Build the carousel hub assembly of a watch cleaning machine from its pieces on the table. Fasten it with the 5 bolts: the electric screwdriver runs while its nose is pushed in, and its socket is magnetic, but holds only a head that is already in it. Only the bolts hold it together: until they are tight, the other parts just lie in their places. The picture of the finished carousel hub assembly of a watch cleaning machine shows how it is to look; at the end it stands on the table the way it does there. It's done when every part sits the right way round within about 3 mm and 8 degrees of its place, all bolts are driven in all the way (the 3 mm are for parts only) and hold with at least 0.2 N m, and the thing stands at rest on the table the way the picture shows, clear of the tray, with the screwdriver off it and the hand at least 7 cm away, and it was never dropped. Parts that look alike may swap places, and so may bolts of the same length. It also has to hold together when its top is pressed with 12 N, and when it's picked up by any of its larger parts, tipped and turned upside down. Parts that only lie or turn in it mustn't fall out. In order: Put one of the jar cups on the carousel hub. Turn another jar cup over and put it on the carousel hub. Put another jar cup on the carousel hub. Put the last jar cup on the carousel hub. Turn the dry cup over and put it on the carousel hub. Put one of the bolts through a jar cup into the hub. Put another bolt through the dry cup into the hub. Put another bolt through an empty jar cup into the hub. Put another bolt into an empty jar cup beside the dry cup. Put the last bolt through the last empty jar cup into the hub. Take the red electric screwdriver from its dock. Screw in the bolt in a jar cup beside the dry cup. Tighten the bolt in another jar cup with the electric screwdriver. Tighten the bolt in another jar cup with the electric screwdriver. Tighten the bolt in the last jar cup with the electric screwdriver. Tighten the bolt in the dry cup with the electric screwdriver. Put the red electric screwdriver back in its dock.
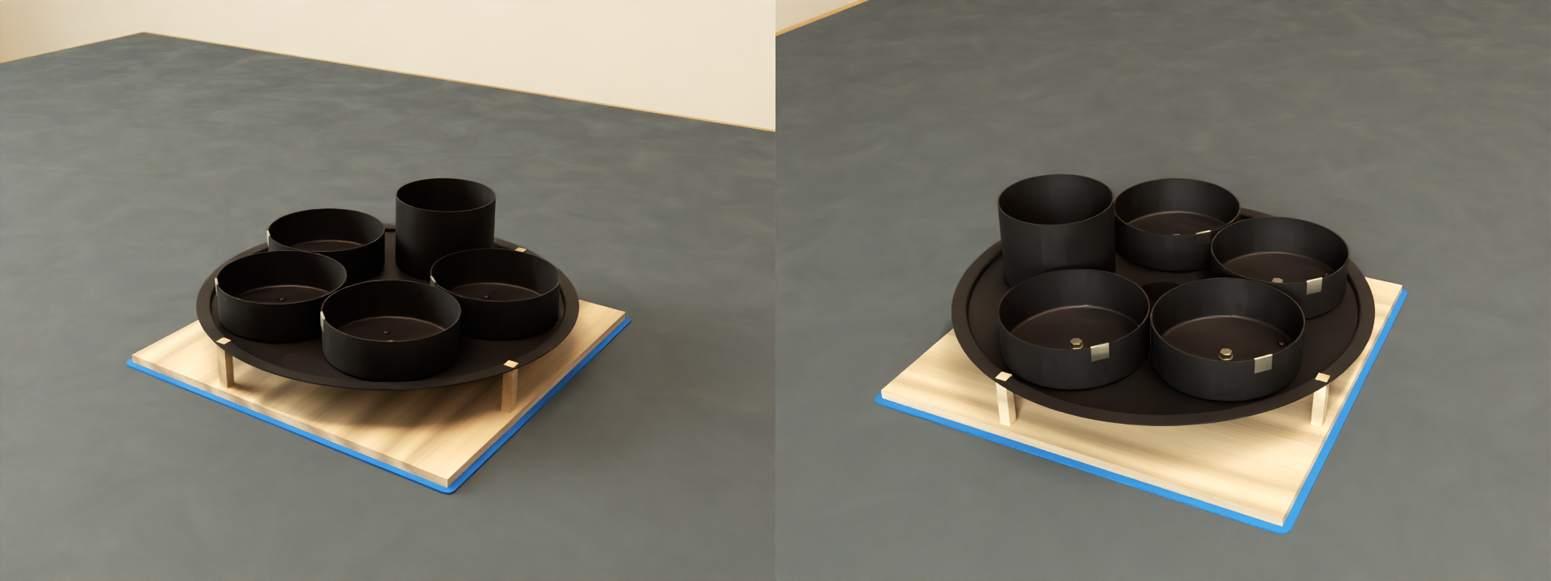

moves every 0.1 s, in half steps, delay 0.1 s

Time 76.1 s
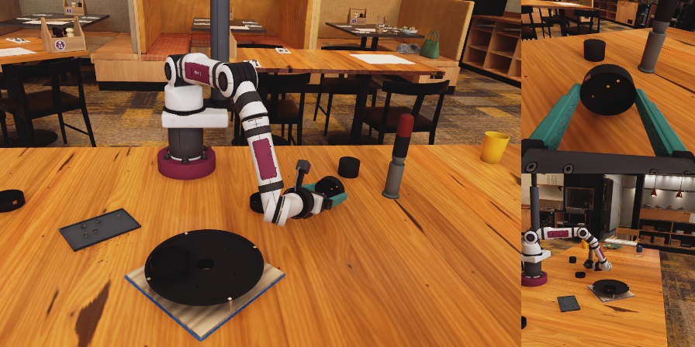C526 R553617471558523578580498441072

R467480455463494490500
R455486437451490489500
R444488427441484489500
R438488420436480489500
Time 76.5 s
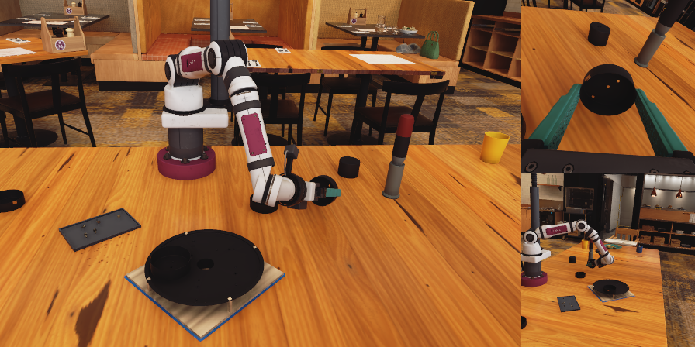C526 R545613460556542571582475449072

R436488415437478491500
R435492413436474493500
R435496413437472495500
R437496412437470497500
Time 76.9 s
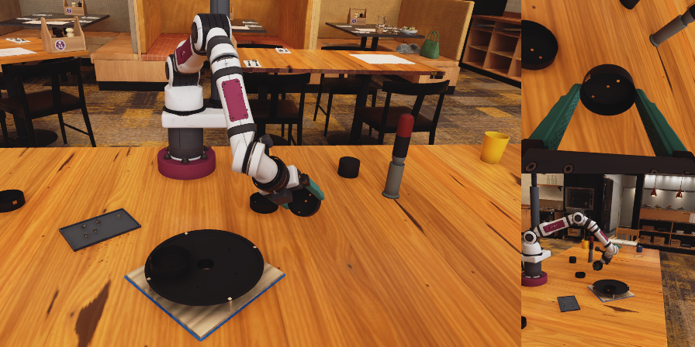C526 R532610442550567555586452481072

R437498412439468501500
R436502410441464504500
R434506409442462506500
R434506411442462508500
